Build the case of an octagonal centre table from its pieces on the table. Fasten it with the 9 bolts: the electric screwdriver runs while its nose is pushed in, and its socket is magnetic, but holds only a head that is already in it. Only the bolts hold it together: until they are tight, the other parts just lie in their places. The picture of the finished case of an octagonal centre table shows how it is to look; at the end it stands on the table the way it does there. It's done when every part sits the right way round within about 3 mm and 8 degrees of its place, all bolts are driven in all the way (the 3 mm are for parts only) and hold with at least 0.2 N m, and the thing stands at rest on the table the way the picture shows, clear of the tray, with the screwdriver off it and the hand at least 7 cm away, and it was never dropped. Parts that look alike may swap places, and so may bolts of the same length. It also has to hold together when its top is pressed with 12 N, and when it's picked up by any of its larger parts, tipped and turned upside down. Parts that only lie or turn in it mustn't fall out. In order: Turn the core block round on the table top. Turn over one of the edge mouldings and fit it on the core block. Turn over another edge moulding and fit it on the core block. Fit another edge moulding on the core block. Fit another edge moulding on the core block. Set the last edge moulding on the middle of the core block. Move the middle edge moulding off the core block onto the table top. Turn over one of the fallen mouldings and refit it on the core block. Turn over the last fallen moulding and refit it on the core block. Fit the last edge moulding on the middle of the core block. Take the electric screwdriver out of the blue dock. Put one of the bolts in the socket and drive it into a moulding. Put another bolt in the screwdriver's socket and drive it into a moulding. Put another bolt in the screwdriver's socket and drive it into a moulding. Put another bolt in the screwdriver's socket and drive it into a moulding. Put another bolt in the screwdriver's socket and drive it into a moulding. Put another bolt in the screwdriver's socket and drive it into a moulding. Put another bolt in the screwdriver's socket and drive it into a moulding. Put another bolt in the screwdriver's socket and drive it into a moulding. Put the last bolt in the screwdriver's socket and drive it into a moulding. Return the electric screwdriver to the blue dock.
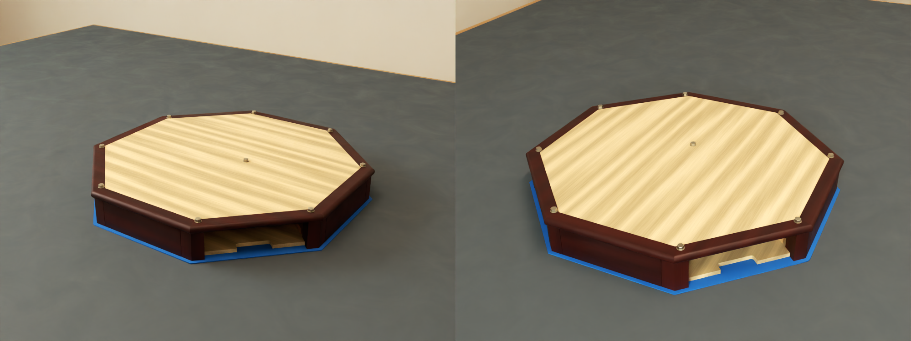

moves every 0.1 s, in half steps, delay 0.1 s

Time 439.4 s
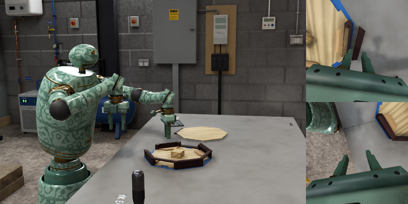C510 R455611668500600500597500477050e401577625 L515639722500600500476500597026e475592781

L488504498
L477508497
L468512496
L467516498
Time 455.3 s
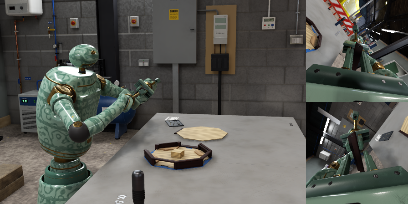C510 R474584742522500598569571484038e416605636 L478579739478500403431429516020e469610854

hold
R497500501500500500496
hold
R499500502500500500496
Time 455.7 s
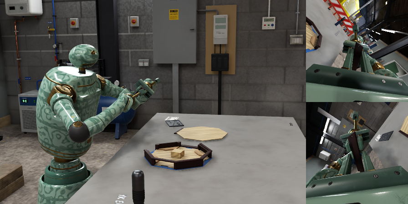C510 R474584742522500598569571484030e416605636 L478579739478500403431429516020e469610854

hold
R500498500500500500496
R498498499
R498498499500500500496
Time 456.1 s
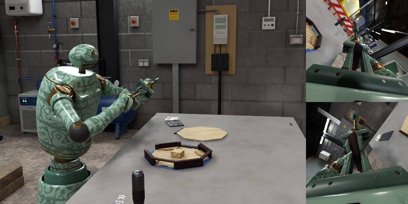C510 R474584742522500598569571484022e416605636 L478579739478500403431429516020e469610854

hold
hold
hold
R497500501500500500496
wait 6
L500498500500500500523
hold
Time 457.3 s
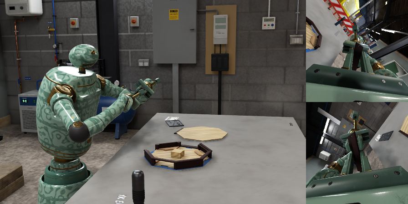C510 R474584742522500598568571484021e416605636 L478579739477500403432429516028e469610854

hold
R500498500
L498500504
L501500512
L505498525501500498500
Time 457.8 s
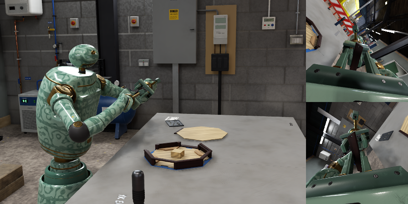C510 R474584742522501598568571484021e416605636 L479579739477500403431429516043e469611854

L509500546504502497500
R500500500499500497500 L513506564509504496500
R503504499495498493500 L514518576524508490500
R506508497490496485500 L512530584541512483500
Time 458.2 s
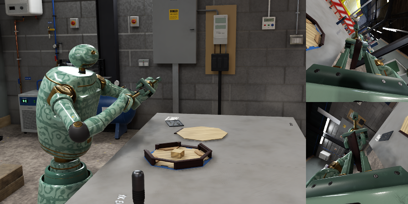C510 R474584742522501598570570484021e417605637 L481580751476506403430430513043e464607863

R513516493483492473500 L508542586555514478500
R518526487475490462500 L507550588565514476500
R525534484467486452500 L508554591571512475500
R531536480463482446500 L509554596573506474500
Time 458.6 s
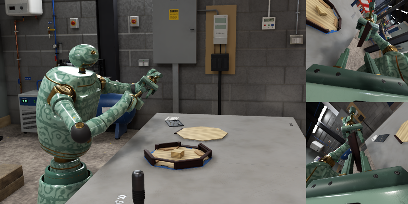C510 R477589740517511598585549480021e420607639 L483590769472549417420441493043e464591871

R533538481462478445500 L511554601574500477500
R530538482462476445500 L513552607573496478500
R530538482462474448500 L514548608571490479500
R531538480462472448500e533480518 L513546607568486480500
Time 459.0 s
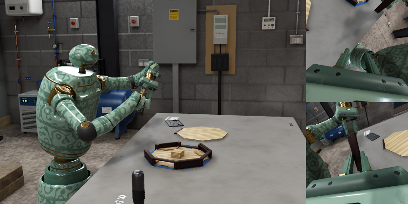C510 R485598736509532594599504490021e427605644 L485602791484588455412466466043e461580875

R530536482463470450500 L514540596560486482500
R528534481464466453500 L512534582550486484500
R529534479463464455500 L509524559538490489500
R531534480463462455500 L505514537524494493500
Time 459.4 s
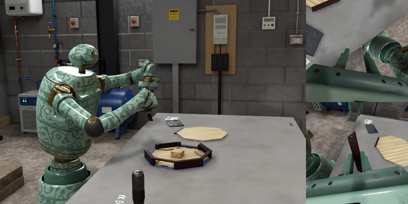C510 R491606732502555584593468519021e435601649 L488610811498600492414494449043e459576877

R531536480464460458500 L502506517
R532534479465456460500
R532534479464454462500 L499498502
R530534478462454466500
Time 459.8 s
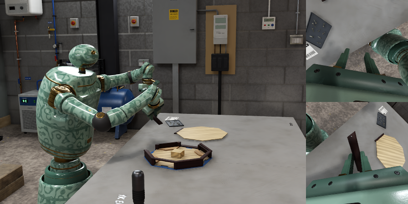C510 R499613727498575567567451556021e442597656 L488611814500600499415499447043e459576877

R529532475461452467500
R530532473462450470500
R532534474461448475500
R534532475460446478500
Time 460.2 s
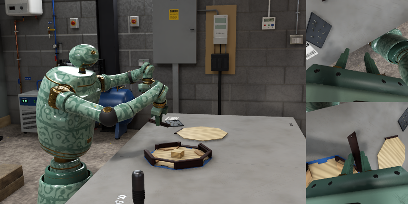C510 R506621721497591542528460588021e448593665 L488611814500600499415500447043e459576877

R534532475460446481500
R532532474461450483500
R526536478465458488500
R521538482473466492500
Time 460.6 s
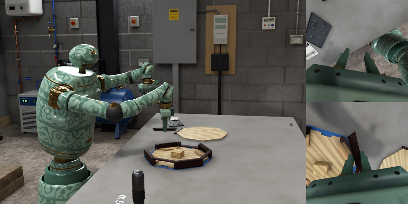C510 R513628716498599513486487598021e453592675 L488611814500600499415500447043e459576877

R515542490482478495500
R507542495491488495500
R501532498
R498520499
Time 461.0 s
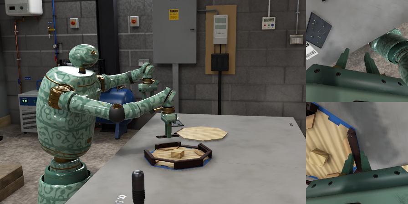C510 R516637713501600501471499596021e453596678 L488611814500600499415499447043e459576877

R500508500
hold
hold
R497500501
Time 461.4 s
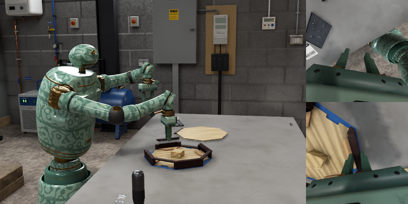C510 R516639713501600501471499596021e453597678 L488611814500600499415499447043e459576877

hold
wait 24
R497500501
R497504501
R498508499
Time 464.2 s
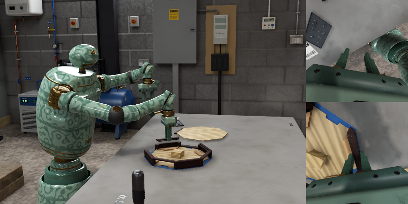C510 R516640714501600501471499596021e453597678 L488611814500600499415499447043e459576877

R498510499
R496508500
R496508500
R497508501
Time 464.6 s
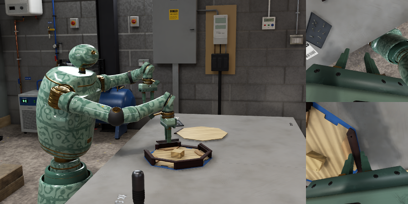C510 R516642713501600501471499596021e452599678 L488611814500600499415499447043e459576877

R497506501
R498504499
R498504499
R500504500
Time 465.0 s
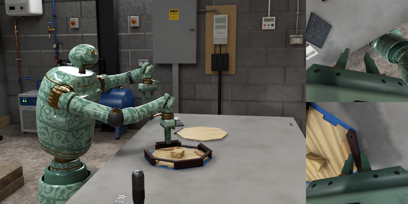C510 R515643713501600501471499596021e452599678 L488611814500600499415499447043e459576877

hold
hold
hold
hold
hold
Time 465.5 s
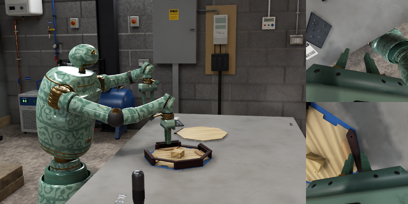C510 R516644713501600501471499596021e452599678 L488611814500600499415499447043e459576877

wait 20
R499502502500500500515
R499502502500500500513
hold
hold
R498498499
